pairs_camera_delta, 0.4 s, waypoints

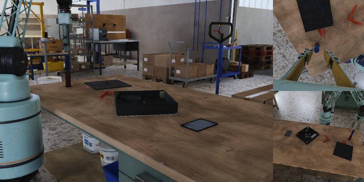R -509 -319 1983, 1 98 20, 10 20 -97, 52. Base. Camera 419, 0 -98 -22

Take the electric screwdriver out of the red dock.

position x=-7 y=+9 z=+11 rotation rx=+1.0 ry=-1.5 rz=+0.1
